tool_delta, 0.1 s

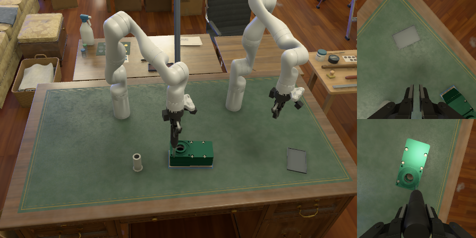R 10 1080 1003, 0 100 -1, 29 -1 -96, 36. L 481 1058 1098, 0 100 0, -61 0 -79, 10. Camera 1349, 2 71 70, 100 -2 0

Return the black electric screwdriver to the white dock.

R499500505500501500464
